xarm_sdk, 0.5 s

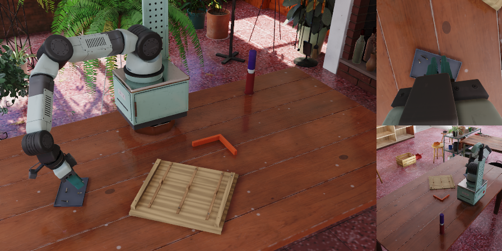R 305 -421 52, 1 47 -88, 100 -1 0, 13. Camera 1553 -698 1068, -73 42 -54, 48 88 2
arm.set_servo_cartesian([304.8, -421.0, 51.9, 179.9, -28.2, 89.2])
arm.set_gripper_position(117)

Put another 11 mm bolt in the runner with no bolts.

arm.set_servo_cartesian([305.5, -426.3, 36.9, 179.9, -42.2, 89.1])
